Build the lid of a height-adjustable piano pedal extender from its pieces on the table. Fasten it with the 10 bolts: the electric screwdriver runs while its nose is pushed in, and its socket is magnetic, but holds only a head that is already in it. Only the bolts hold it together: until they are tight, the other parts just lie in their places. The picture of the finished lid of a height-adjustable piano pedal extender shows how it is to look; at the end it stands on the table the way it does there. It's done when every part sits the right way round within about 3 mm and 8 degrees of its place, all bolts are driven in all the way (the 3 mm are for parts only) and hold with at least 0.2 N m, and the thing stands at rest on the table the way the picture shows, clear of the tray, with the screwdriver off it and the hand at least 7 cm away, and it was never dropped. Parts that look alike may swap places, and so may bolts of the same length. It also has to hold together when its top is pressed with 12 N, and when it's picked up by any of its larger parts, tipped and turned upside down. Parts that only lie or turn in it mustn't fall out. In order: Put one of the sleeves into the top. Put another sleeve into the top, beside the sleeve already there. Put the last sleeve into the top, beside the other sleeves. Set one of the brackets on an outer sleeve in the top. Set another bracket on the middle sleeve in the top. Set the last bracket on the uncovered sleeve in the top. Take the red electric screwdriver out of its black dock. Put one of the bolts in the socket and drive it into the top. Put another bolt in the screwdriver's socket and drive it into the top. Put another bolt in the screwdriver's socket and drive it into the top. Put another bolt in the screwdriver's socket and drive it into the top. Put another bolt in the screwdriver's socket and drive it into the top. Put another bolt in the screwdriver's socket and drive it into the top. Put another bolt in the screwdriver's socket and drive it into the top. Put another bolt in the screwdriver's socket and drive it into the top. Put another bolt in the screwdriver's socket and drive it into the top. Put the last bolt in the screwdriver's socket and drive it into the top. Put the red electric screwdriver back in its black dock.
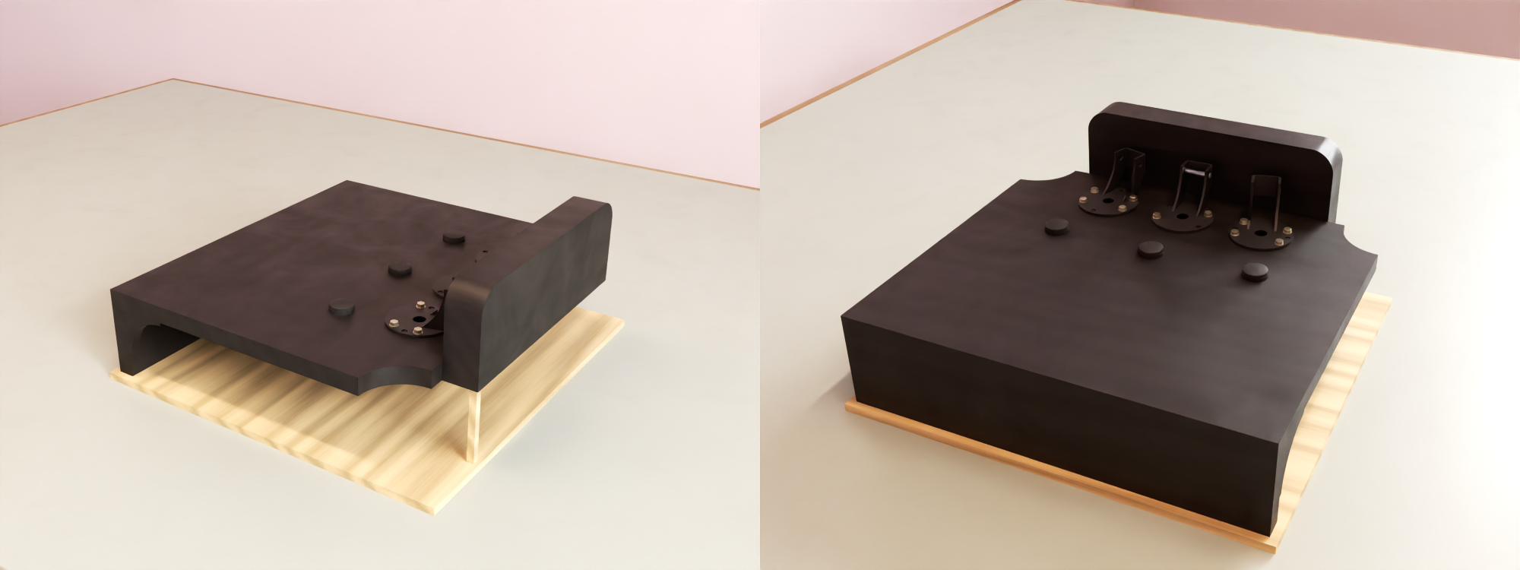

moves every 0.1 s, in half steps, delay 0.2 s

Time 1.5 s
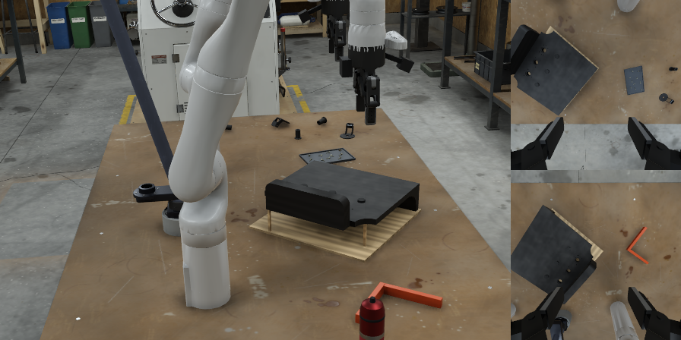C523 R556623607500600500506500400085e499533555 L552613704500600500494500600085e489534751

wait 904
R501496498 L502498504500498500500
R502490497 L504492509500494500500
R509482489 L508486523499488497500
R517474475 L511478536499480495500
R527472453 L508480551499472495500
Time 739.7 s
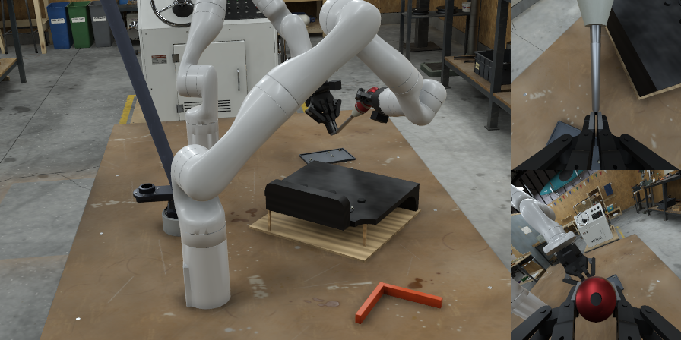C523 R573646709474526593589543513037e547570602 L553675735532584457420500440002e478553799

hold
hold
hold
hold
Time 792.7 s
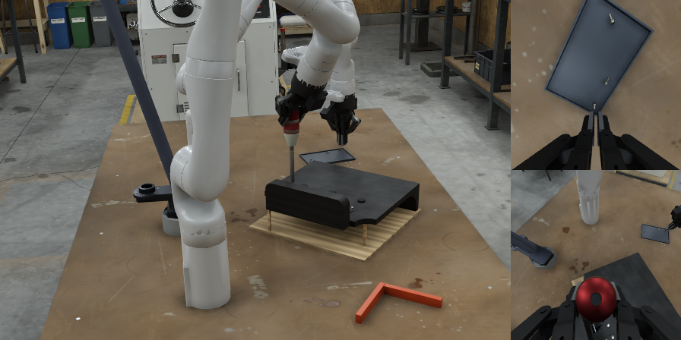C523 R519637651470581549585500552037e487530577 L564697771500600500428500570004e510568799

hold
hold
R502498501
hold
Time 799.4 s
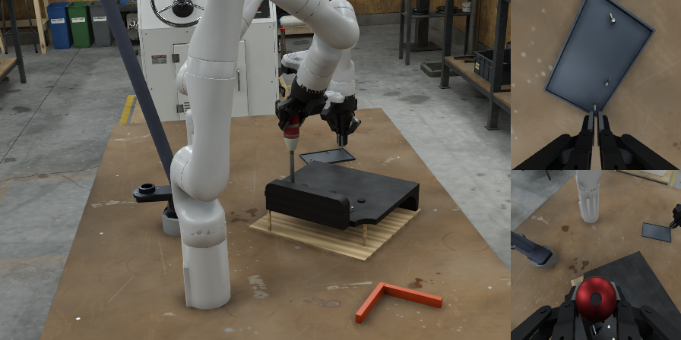C523 R519639651470582549585500552037e488530577 L565697771500600500429500570004e510569799

L503510499
L500510500
L499506497
L496504495
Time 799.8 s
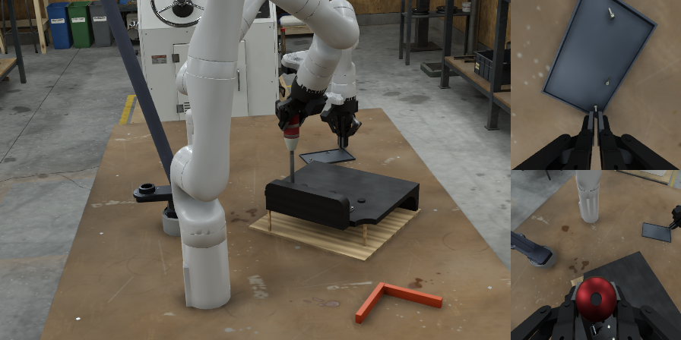C523 R519639651470582549585500552037e488530577 L565699771500600500431500572004e511570800

L494500494
L491500492
L491500492
L491500492
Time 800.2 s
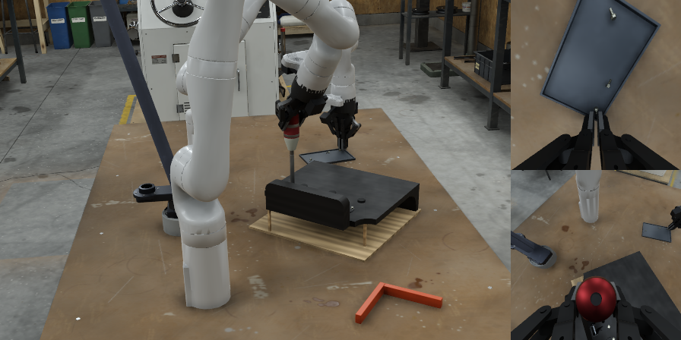C523 R519639651470582549585500552037e488530577 L565700770500600500431500572004e511570800

L489500491
L490500490
L490500490
L490500490
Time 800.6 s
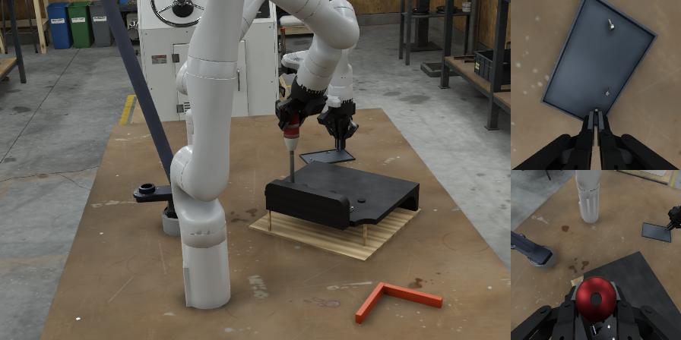C523 R519639651470582549585500552037e488530577 L562700769500600500431500572003e511569799

L491500492
L494498494
L496498495
L499496497
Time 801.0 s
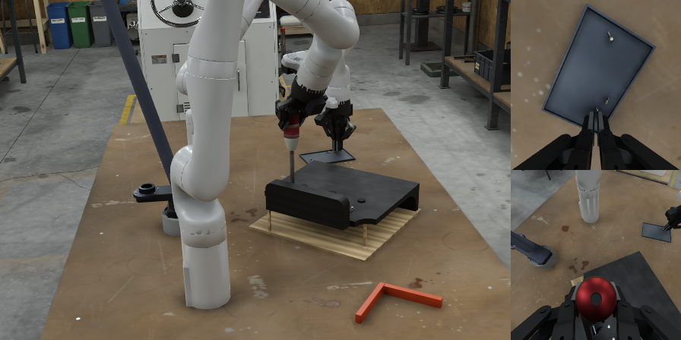C523 R519639651470582549585500552037e488530577 L560700767500600500431500572004e511568798

L500492500502500497500
L501488503508500491500
L501488503511500488500
L501488498515502486500
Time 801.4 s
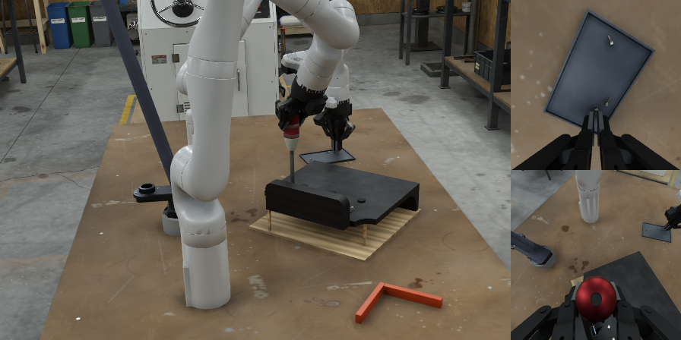C523 R519639651470582549585500552037e488530577 L560699766501600501431500572004e510566797

L500490500516500484500
L499494497513500485500
L498498499510500490506
hold
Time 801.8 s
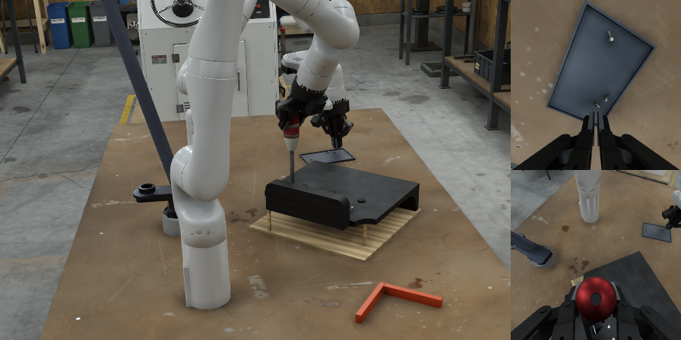C523 R519639651470582549585500552037e488530577 L560697766511599511431500572004e510558787

hold
L499500502501500498500
hold
hold
